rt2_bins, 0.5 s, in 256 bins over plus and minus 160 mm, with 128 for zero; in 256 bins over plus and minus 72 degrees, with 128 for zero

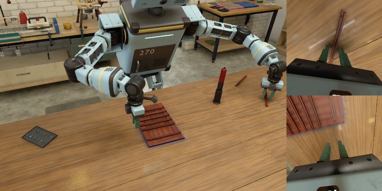R 531 -269 881, 0 1 -100, 100 -3 0, 25. L 466 618 775, 0 0 -100, 67 74 0, 32. Base. Camera 1305 -531 1604, -77 30 -57, 35 94 1

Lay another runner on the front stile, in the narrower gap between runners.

0 128 128 128 128 128 128 196 128 128 126 128 128 128 254 128 128 128
